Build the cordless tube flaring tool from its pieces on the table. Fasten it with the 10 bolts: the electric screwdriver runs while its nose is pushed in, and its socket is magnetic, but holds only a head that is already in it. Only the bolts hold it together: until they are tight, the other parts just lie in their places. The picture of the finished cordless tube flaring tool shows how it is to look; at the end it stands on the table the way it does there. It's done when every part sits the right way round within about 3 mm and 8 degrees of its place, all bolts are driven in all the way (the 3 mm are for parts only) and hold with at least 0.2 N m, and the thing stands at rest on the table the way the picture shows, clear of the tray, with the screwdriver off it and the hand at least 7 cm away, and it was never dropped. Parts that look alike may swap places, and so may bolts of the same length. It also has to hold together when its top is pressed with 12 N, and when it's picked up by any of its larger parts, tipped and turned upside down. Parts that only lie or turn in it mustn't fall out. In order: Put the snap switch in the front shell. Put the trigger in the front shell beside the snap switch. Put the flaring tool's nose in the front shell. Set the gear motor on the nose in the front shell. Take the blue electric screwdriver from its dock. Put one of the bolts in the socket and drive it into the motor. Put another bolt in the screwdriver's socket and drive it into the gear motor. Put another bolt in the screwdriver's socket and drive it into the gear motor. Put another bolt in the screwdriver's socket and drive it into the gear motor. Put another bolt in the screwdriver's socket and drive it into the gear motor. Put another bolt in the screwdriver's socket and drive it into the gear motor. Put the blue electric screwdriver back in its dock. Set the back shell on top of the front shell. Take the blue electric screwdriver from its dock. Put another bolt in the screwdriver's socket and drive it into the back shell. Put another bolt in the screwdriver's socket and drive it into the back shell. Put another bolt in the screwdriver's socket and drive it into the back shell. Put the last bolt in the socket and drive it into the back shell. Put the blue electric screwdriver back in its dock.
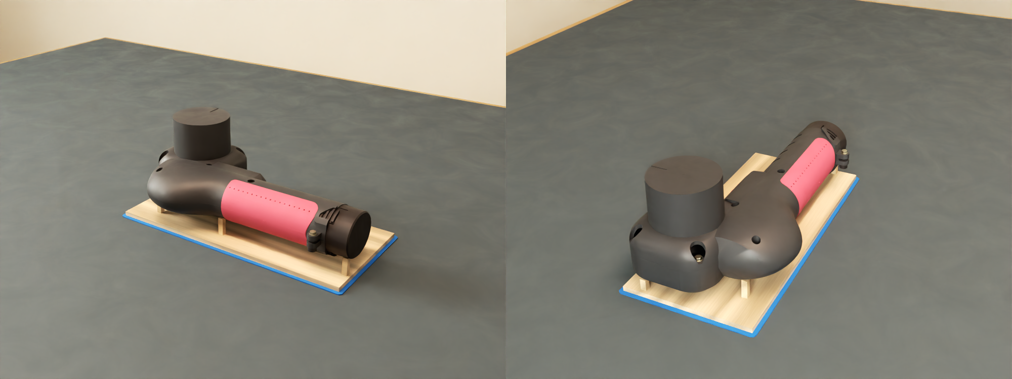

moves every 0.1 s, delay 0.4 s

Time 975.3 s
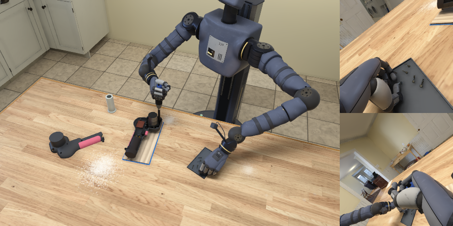C544 R502692473590505456456492410000t536565602i520539568m506537569r491532568l479529565e469728588 L540757416480598507568509572002t517464605i518439608m507456574r490460566l479461559e637677448

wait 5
Lt500504502
hold
hold
hold
R500498499 Lt500504501
R500495499
R500494500i499506486 Lt500503501
R500493501 Lt500502501
Lt499502500
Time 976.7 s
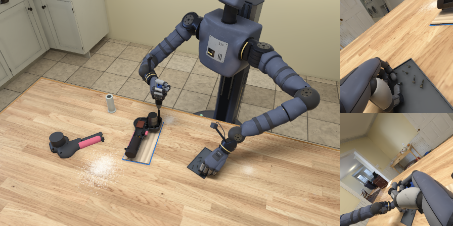C544 R502692473590505456456492410000t536565602i520539568m506537569r491532568l479529565e469727588 L540757416480598507568508572004t518467606i518439608m507456574r490460566l478461559e637677448

hold
Lt499502500
hold
R501499500
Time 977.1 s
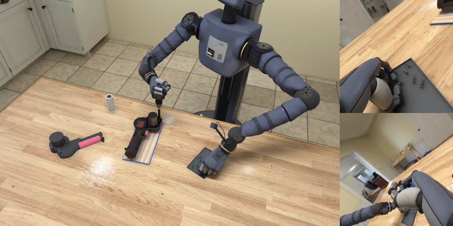C544 R502690473590505456456493410000t535565602i520539568m505537569r491532568l479529565e469727588 L540757416481598507568508572004t518467605i518439608m507456574r490460566l478461559e637677448

hold
hold
hold
Ri500506485 Lt500503501
hold
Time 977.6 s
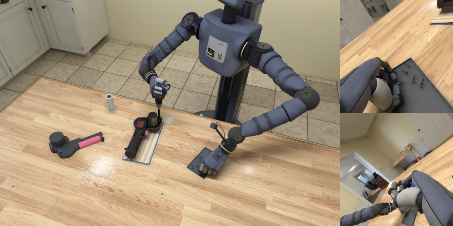C544 R502690473590504456456492410000t535565602i520539568m505537569r491532568l479529565e469727588 L540757416481598507568508573004t517467604i518439608m507456574r490460566l478461559e637677448

hold
L501499500t499503501
Rl500511485 L501501501
hold
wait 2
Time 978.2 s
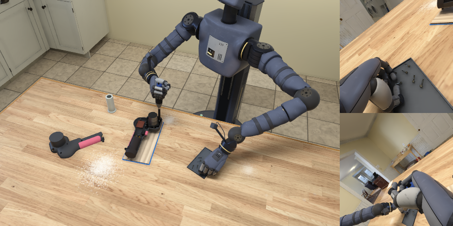C544 R502690473590504456456492410000t535565602i520539568m505537569r491532568l479529565e469727588 L540757416481598507568508572005t518468604i518439608m507456574r490460566l478461559e637677448

Lt500502501
hold
Rr500507479
hold
Lt500502501
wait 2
Lt500503501
L501502500
hold
